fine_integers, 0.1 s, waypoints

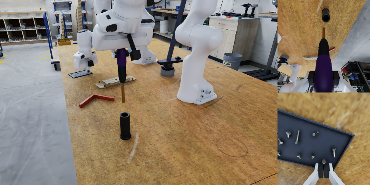R 530 -235 24, 0 0 -100, -80 -59 0, 2. L 495 519 331, 4 -42 -91, 100 9 0, 34. Camera 692 1173 509, -33 -84 -44, -93 37 0
52991,-23495,2355,28034,-14134,70,177,49526,51912,33069,18829,20603,-4172,3428

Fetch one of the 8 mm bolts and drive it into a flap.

53030,-23521,3317,27988,-14181,66,0,49237,49423,33925,18862,20577,-4186,12
